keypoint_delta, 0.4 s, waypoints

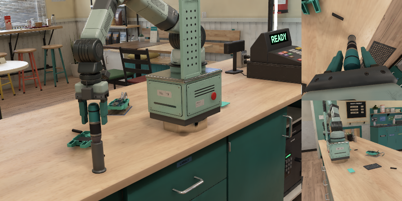R -200 375 1205, 0 100 0, 97 0 -24, 56. Camera 552, -1 26 97, 100 5 0

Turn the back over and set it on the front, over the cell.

R500440500498501503506500499
